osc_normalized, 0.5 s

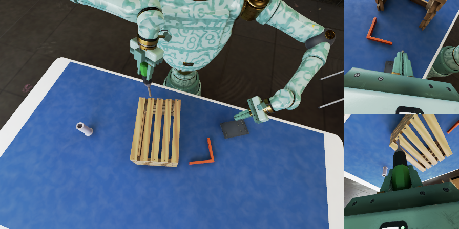R 373 -190 390, 25 -17 -95, 58 82 0, 34. L 453 237 188, 11 -69 -72, -99 -16 1, 2. Base. Camera 766 -79 910, -40 0 -92, -4 100 2

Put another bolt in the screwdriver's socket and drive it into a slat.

[0.020, 0.045, -0.002, 0.027, -0.011, 0.028, 0.56, 0.000, 0.000, 0.000, 0.000, 0.000, 0.000, 1.00, 0.000, 0.000, 0.000]
